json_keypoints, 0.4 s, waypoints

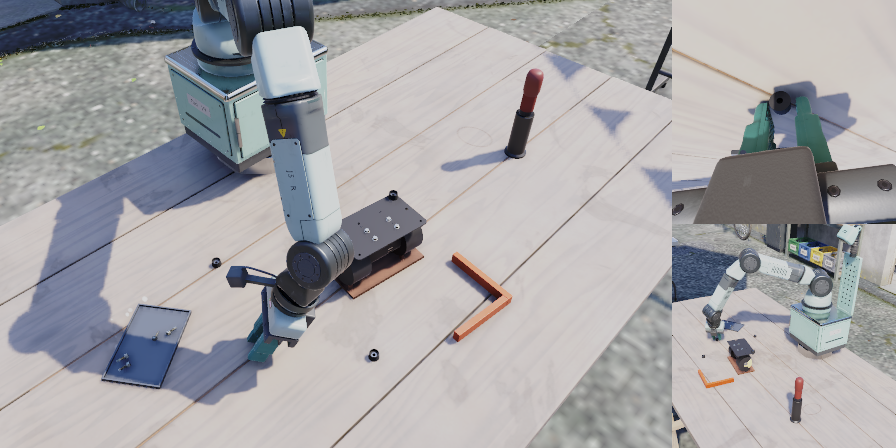R 421 -344 22, -28 -38 -88, 80 -60 0, 23. Camera 879 -612 814, -51 49 -71, 70 71 -1
{"arm": {"points": [455.0, -298.2, 127.6, 404.1, -330.8, 21.7, 438.3, -356.4, 21.7]}}

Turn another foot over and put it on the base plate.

{"arm": {"points": [418.3, -347.3, 137.9, 401.9, -334.8, 17.8, 436.0, -360.5, 18.1]}}
